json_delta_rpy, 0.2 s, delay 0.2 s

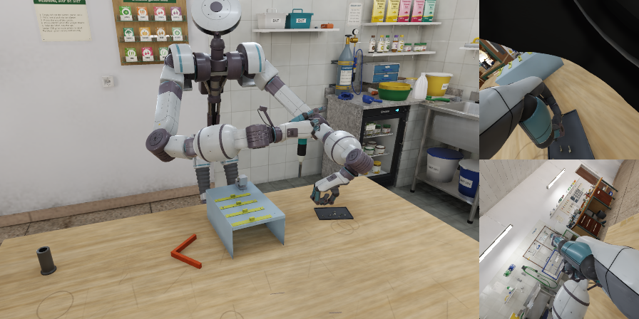R 676 215 421, -54 84 3, 84 54 1, 0, tips 86 116 98, 32 52 87, 7 52 86. L 703 276 42, -8 -2 -100, 20 98 -3, 0, tips 24 -50 133, 28 -65 136, 9 -54 88. Base. Camera 1755 -469 752, -88 30 -37, 33 94 -1

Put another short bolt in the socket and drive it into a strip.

{"left": {"position": {"x": -0.9, "y": 0.9, "z": -11.0}, "rotation": {"roll": 0.1, "pitch": 0.4, "yaw": -5.2}}}
